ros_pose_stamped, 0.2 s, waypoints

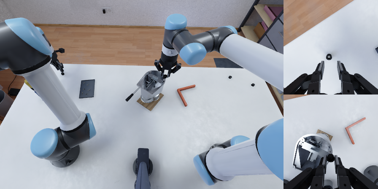R 422 -106 253, 0 -1 -100, -18 -98 1, 19. L 598 602 69, -1 0 -100, -50 -87 0, 34. Camera -91 2 850, 53 2 -85, 3 -100 0
right_pose: {position: {x: 0.4221, y: -0.1058, z: 0.2530}, orientation: {x: 0.996, y: -0.088, z: -0.002, w: 0.003}}
right_gripper: {position: 0.0194}
left_pose: {position: {x: 0.5979, y: 0.6024, z: 0.0695}, orientation: {x: -0.966, y: 0.259, z: 0.003, w: 0.001}}
left_gripper: {position: 0.0340}

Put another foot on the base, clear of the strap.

right_pose: {position: {x: 0.4226, y: -0.1052, z: 0.2465}, orientation: {x: 0.996, y: -0.088, z: -0.002, w: 0.003}}
right_gripper: {position: 0.0110}
left_pose: {position: {x: 0.5984, y: 0.6024, z: 0.0635}, orientation: {x: -0.966, y: 0.259, z: 0.003, w: 0.001}}
